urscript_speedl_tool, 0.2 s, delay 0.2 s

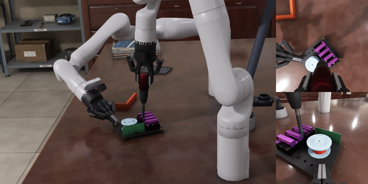R -144 728 1596, 65 47 -60, -67 -2 -74, 0. L -13 557 1561, -8 99 8, 94 11 -33, 37. Camera 1524, -2 36 93, 100 7 0

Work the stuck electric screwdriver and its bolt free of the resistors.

speedl(in_tool([0.000, 0.000, 0.000, 0.00, 0.00, 0.00]), a=5) # right
rq_move(255) # right
speedl(in_tool([0.000, 0.000, 0.000, 0.00, 0.00, 0.00]), a=5) # left
rq_move(172) # left
